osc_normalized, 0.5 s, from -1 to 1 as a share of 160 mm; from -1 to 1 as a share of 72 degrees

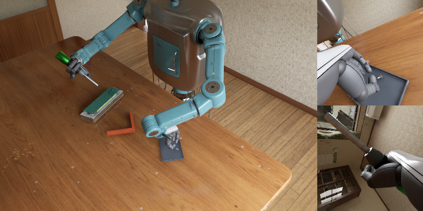R 676 -43 313, 89 41 -17, -13 61 78, 0, tips 35 64 103, 20 38 67, 5 38 66. L 420 355 24, -9 22 -97, 93 38 0, 2, tips 18 -34 107, 18 -60 108, 6 -44 74. Base. Camera 1092 1010 1044, -51 -57 -64, -74 67 -1

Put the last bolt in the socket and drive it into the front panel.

[0.000, 0.000, 0.000, 0.000, 0.000, 0.000, 1.00, 0.000, 0.000, 0.000, 0.000, 0.000, 0.000, 0.000, 0.000, 0.000, -0.015, 0.040, -0.121, 0.005, -0.003, -0.021, 0.95, 0.000, 0.000, 0.000, 0.000, 0.000, 0.000, 0.000, 0.000, 0.000, 0.000, 0.000, 0.000]
